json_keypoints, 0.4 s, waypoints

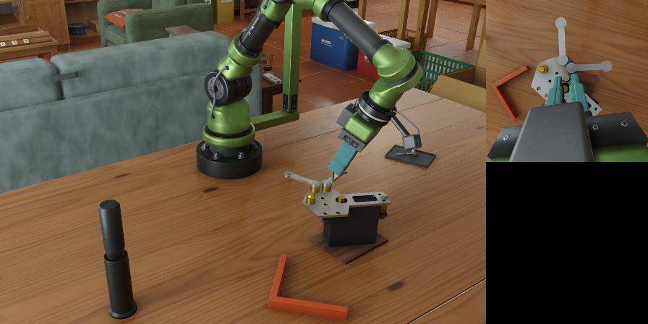R 394 5 167, -36 -19 -91, -44 90 -1, 14. Camera 1062 -653 647, -74 49 -46, 55 84 0
{"arm": {"points": [437.3, 28.2, 276.9, 401.1, -9.8, 167.7, 386.3, 20.3, 167.3]}}

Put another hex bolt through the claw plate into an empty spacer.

{"arm": {"points": [452.5, 0.0, 256.8, 403.7, -30.4, 151.0, 396.8, -11.5, 150.7]}}
